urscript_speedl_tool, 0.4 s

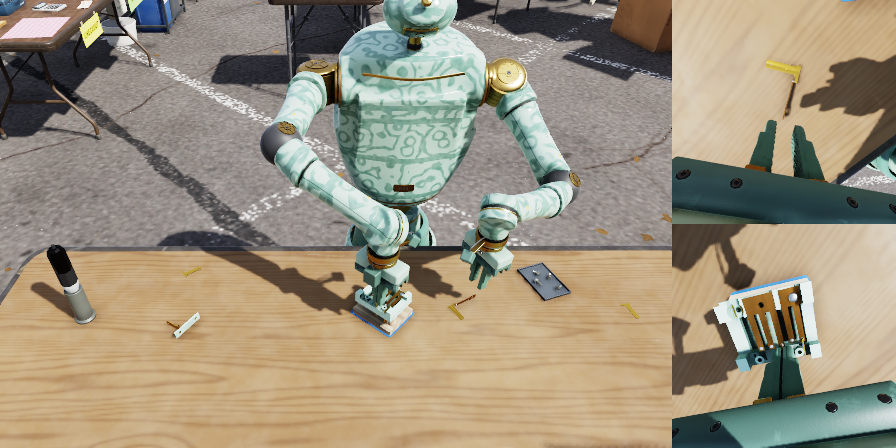R 96 857 792, -1 100 0, 76 1 -65, 0. L 336 867 860, -2 100 4, -49 -5 87, 20. Base. Camera 1695, 0 63 78, 100 0 0

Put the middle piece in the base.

speedl(in_tool([-0.002, 0.001, 0.009, 0.00, 0.00, 0.00]), a=5) # right
rq_move(255) # right
speedl(in_tool([0.000, 0.000, 0.000, 0.00, 0.00, 0.00]), a=5) # left
rq_move(210) # left
set_base([0.000, 0.000, 0.000])
